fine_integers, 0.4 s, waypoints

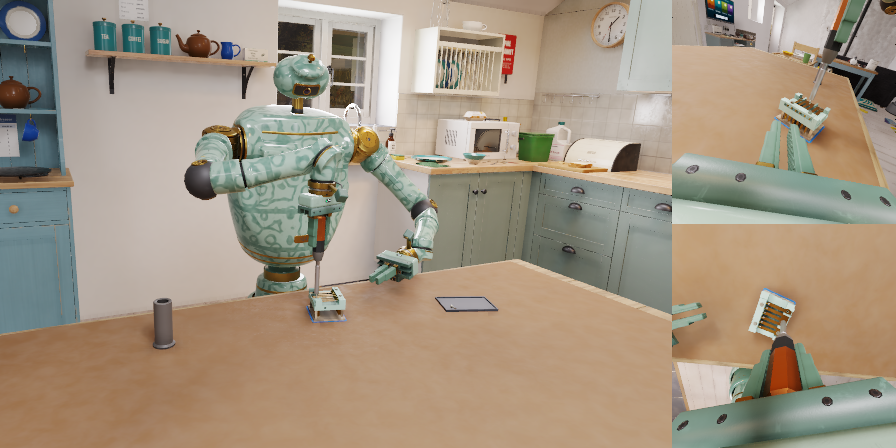R 474 -116 197, -3 -2 -100, 33 -94 1, 29. L 487 59 78, 32 -93 -21, -95 -32 0, 11. Base. Camera 1618 -724 549, -84 49 -23, 49 87 4
47416,-11565,19728,30814,5224,-481,2910,48711,5923,7830,16234,-11597,13166,1056,0,0,0

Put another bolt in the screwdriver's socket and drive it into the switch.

47144,-11641,19728,30905,5196,-417,1900,48714,5858,7745,16232,-11596,13168,1056,8,16,8
